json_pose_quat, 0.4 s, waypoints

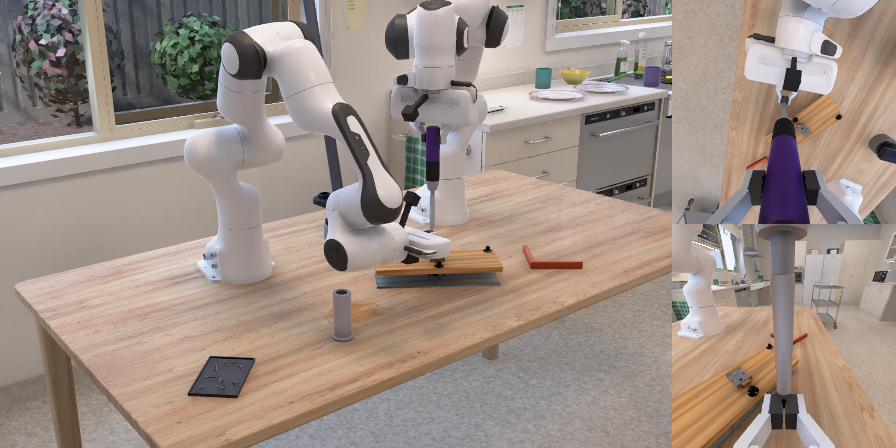R 511 -126 176, -9 99 -9, 100 9 0, 2. L 509 -116 399, 1 -1 -100, -96 -28 -1, 30. Camera 1762 -1279 768, -77 55 -31, 59 81 -2
{"right": {"position": [0.511, -0.126, 0.176], "rotation": [0.496, -0.500, -0.545, -0.456], "gripper": 0.002}, "left": {"position": [0.509, -0.116, 0.399], "rotation": [0.002, 0.799, -0.602, 0.008], "gripper": 0.030}}

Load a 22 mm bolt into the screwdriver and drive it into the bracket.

{"right": {"rotation": [0.495, -0.502, -0.546, -0.453], "gripper": 0.000}, "left": {"position": [0.508, -0.111, 0.410], "rotation": [-0.003, 0.796, -0.605, 0.007], "gripper": 0.000}}
